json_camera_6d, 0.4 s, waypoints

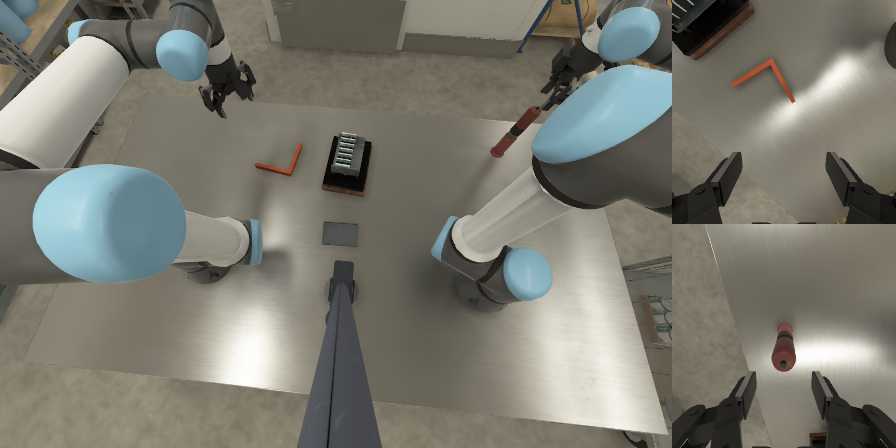R 592 -358 761, -2 35 94, -27 90 -34, 60. L -276 -330 757, -1 37 93, -71 65 -27, 85. Camera 838, 0 -36 -93
{"right": {"position": [0.592, -0.358, 0.761], "rotation": [0.962, 0.264, -0.074, -0.273, 0.898, -0.345], "gripper": 0.060}, "left": {"position": [-0.276, -0.330, 0.757], "rotation": [0.705, 0.661, -0.255, -0.709, 0.653, -0.266], "gripper": 0.085}}

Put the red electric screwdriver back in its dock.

{"right": {"position": [0.592, -0.358, 0.760], "rotation": [0.962, 0.264, -0.074, -0.273, 0.897, -0.347], "gripper": 0.060}, "left": {"position": [-0.276, -0.330, 0.757], "rotation": [0.705, 0.661, -0.255, -0.709, 0.654, -0.265], "gripper": 0.085}}
